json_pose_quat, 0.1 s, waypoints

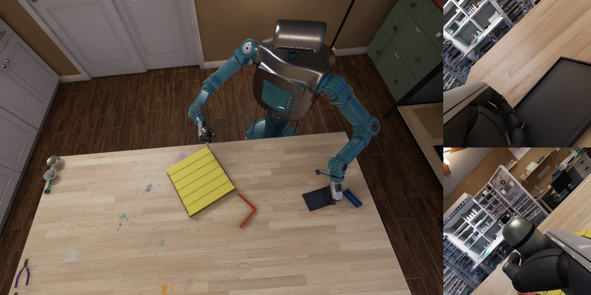R 603 -80 244, -20 98 -5, 98 20 -6, 0, tips 35 64 102, 20 38 68, 6 37 67. L 424 545 -2, 4 4 -100, -66 -75 -5, 0, tips 18 -38 106, 19 -56 107, 6 -44 67. Base. Camera 955 301 1157, -32 -32 -89, -62 78 -6
{"right": {"position": [0.603, -0.080, 0.244], "rotation": [0.547, -0.473, -0.548, -0.421], "gripper": 0.000, "thumb": [0.035, 0.064, 0.102], "index": [0.020, 0.038, 0.068], "middle": [0.006, 0.037, 0.067]}, "left": {"position": [0.424, 0.545, -0.002], "rotation": [0.025, -0.935, 0.353, -0.010], "gripper": 0.000, "thumb": [0.018, -0.038, 0.106], "index": [0.019, -0.056, 0.107], "middle": [0.006, -0.044, 0.067]}, "base": [0.000, 0.000, 0.000]}

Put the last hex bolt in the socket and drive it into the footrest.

{"right": {"rotation": [0.546, -0.470, -0.549, -0.424], "thumb": [0.035, 0.065, 0.102], "index": [0.021, 0.045, 0.057], "middle": [0.005, 0.046, 0.057]}, "left": {"position": [0.423, 0.545, -0.004], "rotation": [0.025, -0.934, 0.357, -0.010], "thumb": [0.018, -0.036, 0.106], "index": [0.018, -0.057, 0.108], "middle": [0.006, -0.044, 0.071]}}
